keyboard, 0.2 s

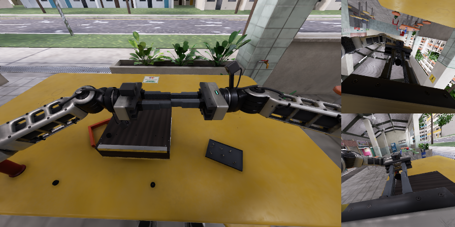R 13 195 247, -100 0 0, 0 0 100, 17. L -11 195 247, 100 0 1, -1 0 100, 28. Base. Head 0 45. Camera 486, 0 71 71, 100 0 0

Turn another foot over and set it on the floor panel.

R> x4 L> x1
